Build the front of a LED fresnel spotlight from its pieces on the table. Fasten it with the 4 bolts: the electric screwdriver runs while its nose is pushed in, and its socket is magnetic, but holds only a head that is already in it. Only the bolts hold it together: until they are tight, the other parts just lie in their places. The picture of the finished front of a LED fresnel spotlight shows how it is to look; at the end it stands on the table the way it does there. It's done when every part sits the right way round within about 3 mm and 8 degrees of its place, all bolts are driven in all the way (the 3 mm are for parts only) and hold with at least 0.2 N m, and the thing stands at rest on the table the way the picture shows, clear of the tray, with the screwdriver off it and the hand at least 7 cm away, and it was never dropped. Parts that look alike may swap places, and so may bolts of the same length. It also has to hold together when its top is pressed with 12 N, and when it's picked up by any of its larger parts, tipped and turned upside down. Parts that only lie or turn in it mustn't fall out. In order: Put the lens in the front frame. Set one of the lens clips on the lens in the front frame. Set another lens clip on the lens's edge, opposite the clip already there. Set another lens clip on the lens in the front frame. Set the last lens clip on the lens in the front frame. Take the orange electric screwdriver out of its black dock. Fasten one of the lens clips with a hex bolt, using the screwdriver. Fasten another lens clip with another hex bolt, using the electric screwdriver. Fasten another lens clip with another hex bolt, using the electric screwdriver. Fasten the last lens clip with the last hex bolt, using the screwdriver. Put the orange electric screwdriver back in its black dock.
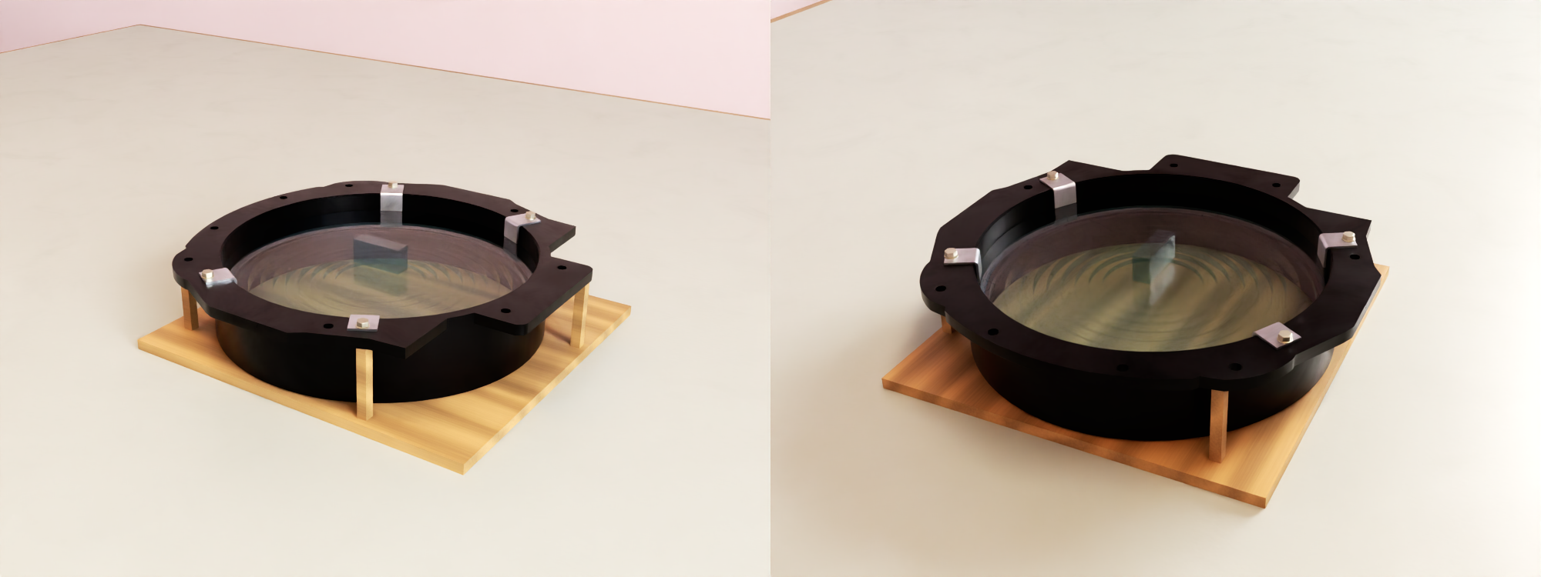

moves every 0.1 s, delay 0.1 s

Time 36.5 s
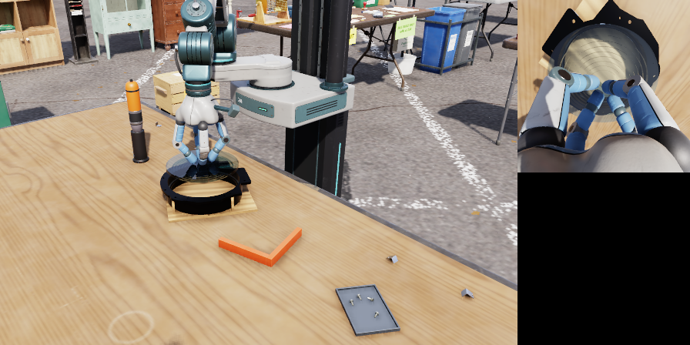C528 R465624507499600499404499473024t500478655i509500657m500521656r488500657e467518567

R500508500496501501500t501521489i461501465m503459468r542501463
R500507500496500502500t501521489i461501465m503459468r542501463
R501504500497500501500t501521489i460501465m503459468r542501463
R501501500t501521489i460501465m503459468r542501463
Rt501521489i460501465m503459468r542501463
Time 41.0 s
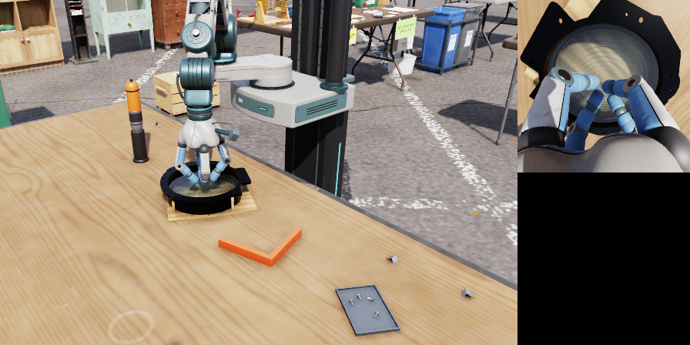C528 R465638507500600500403500475025t500477655i510500657m500521656r487500657e467524560

Rt500495500i505500500m500504500r495500500
Rt500482501i528500499m500517500r474500499
Rt500483502i533500499m500517501r470500499
Rt500492502i533500499m500511501r470500499
Rt500501501i522500498r480500499
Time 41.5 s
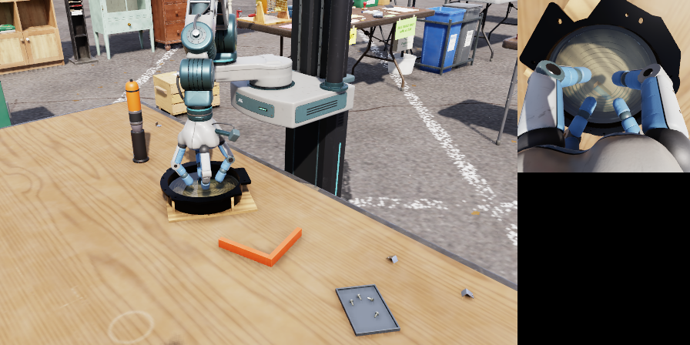C528 R465638507500600500403500475057t500461656i536500656m500537657r464500656e467524560

Rt500501500i497500500m500495499r502500500
Rt500511496i472500494m500478493r527500494
Rt500522490i454500484m500463482r545500483
Rt500527487i455500477m500461477r545500477
Rt500489505i515500507m500517506r485500507
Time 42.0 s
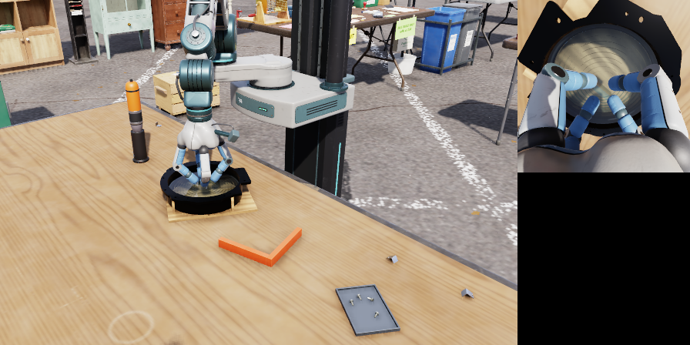C528 R465639507500600500403500475025t500476652i514500647m500520651r486500647e467524560

R501498500t500484507i532500515m500523508r469500514
R501496500t500482507i532500514m500526507r462500515
R500492500t500493502i514500504m500511502r482500505
R500486500i503500501m500501500r497500501
R501481499t500503499m500496499r504500499
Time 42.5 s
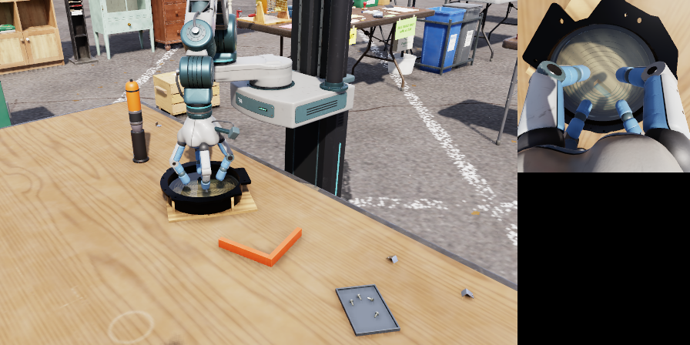C528 R465636507500600500403500475064t500459658i538500658m500542658r458500658e467523560

R501477500m500496499
R500474501m500497500
R500478501t500501500r502500500
R500486500r501500500
R500493500
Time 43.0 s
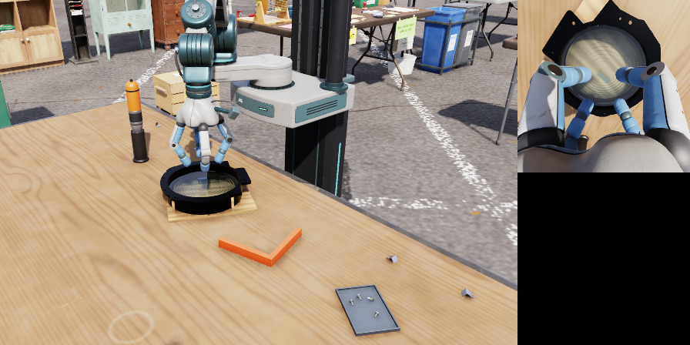C528 R466625507500600500403500475057t500462658i537500658m500538658r462500658e467518566

R500498500
hold
hold
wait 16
Rt500495502i509500502m500506502r491500502
Rt500478505i529500505m500522505r470500505
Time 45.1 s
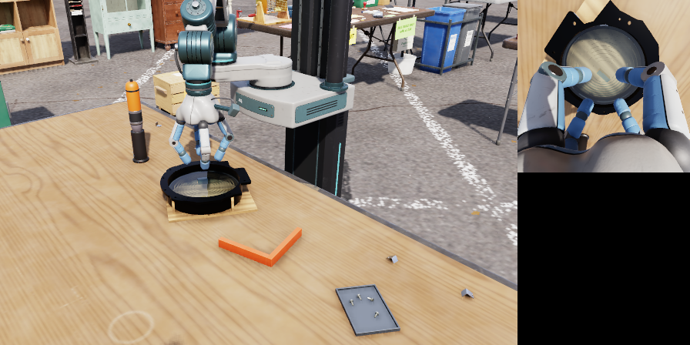C528 R466624507500600500403500475057t500462658i538500658m500537658r462500658e467517566

Rt500463503i561500496m500541503r439500496
Rt500455498i568500484m500547498r432500485
Rt500467495i552500481m500536495r450500482
Rt500481495i532500481r474500486
Rt500493498i516500488r486500490
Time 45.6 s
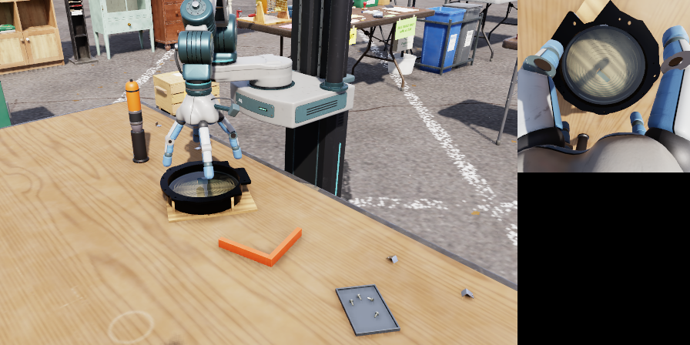C528 R466624507500600500403500475159t500411659i612500648m500588659r389500648e467517566

Rr489500491
Ri504500497r493500494
Ri501500499
Ri501500499
hold
hold
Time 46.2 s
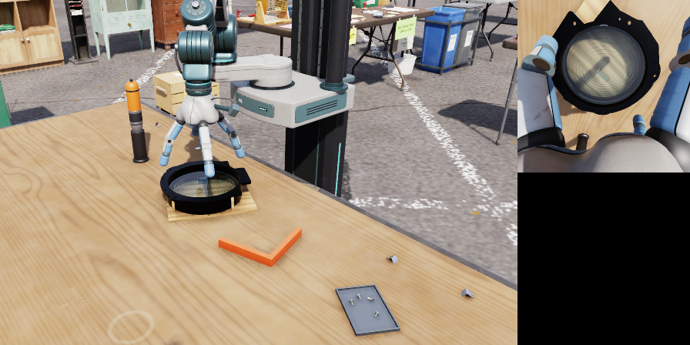C528 R466624507500600500403500475161t500406658i624500638m500593658r376500638e467517566

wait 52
R499497503500501500500t500508500m500492500
R495487512500504500500t500512500m500489500
R491477522500507500500t500511500m500489500
R489468530500509500500t500511499m500490499
R489465533501510500500t500511500m500490500
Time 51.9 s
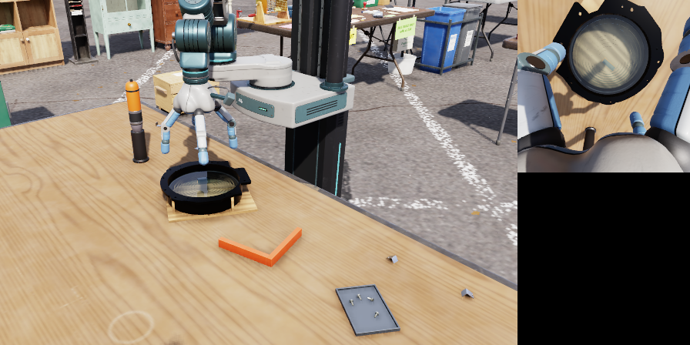C528 R464618512500600500402500480146t500418658i624500638m500583658r376500638e466514573

R489464534501510500500t500511500m500489500
R488464534501510500500t500512500m500489500
R487465534501511499500t500511500m500489500
R486466534501511499500t500511500m500489500
R486466534501511500500t500512500m500489500
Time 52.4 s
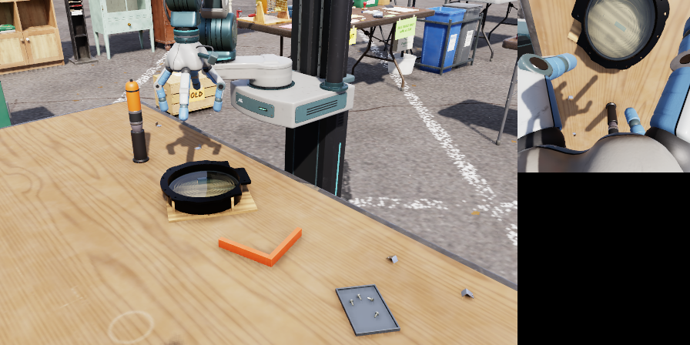C528 R456597532500600500400500502109t500437658i624500638m500566658r376500638e465505596

R487468536501510500500t500512500m500489500
R486474539501510500500t500512500m500488500
R483482542501511500500t500512500m500488500
R482491545501511500500t500512500m500488500
R482497547501511500500t500513500m500487500
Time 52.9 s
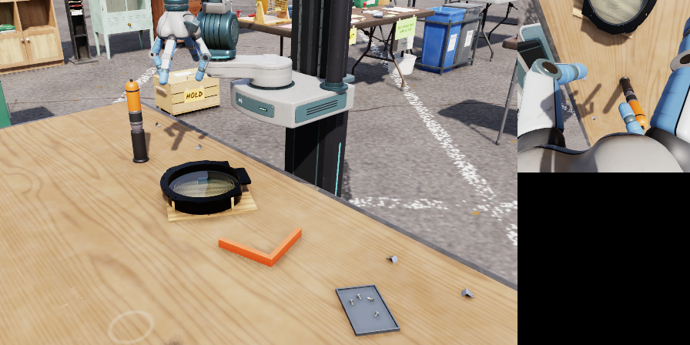C528 R448584553500600500402500521073t500456658i624500638m500549658r376500638e467503619

R482500548501510500500t500513500m500487500
R481501548501510500500t500513500m500487500
R481501547501511500500t500506500m500487500
R482500547501511500500t500502499m500494499
R482499547500511500500t500511496i499500502m500484494r503500502
